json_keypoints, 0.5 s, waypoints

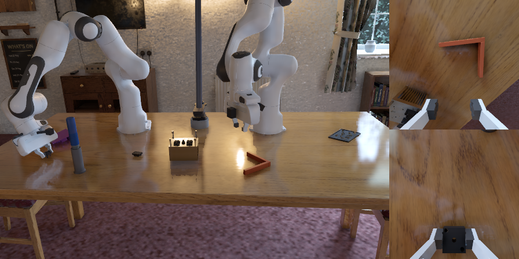R 437 -646 25, 10 53 -84, 98 -19 0, 28. L 460 209 160, 0 0 -100, 85 53 0, 46. Camera 1678 177 585, -93 -12 -34, -11 99 -4
{"right": {"points": [424.9, -709.7, 125.7, 413.9, -641.4, 24.7, 461.0, -650.7, 24.7]}, "left": {"points": [460.0, 209.4, 280.1, 488.2, 226.8, 160.1, 432.2, 192.0, 160.0]}}

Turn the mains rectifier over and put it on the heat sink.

{"right": {"points": [423.9, -656.9, 153.5, 418.8, -631.5, 35.9, 438.4, -635.4, 35.9]}, "left": {"points": [489.9, 356.0, 286.7, 511.3, 381.1, 166.7, 469.1, 330.4, 166.7]}}
